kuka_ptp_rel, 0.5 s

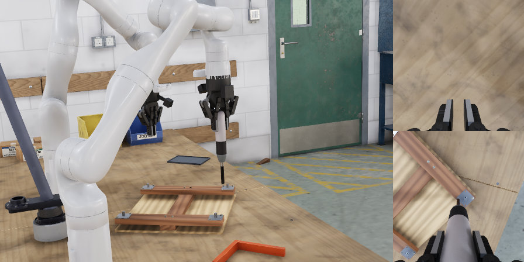R joints 27 45 -27 54 18 84 57, 528 42 249, 0 1 -100, 96 26 0, 32. L joints 3 15 18 116 -5 49 68, 401 400 181, 1 1 -100, -77 -64 -1, 12. Camera -75 -1509 584, 31 93 -21, 94 -33 -5

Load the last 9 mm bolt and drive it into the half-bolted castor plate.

R: PTP_REL {A1 -0.07, A2 0.07, A3 0.03, A4 1.10, A5 0.04, A6 -1.12, A7 -0.25}
R: GRIP(0.0)
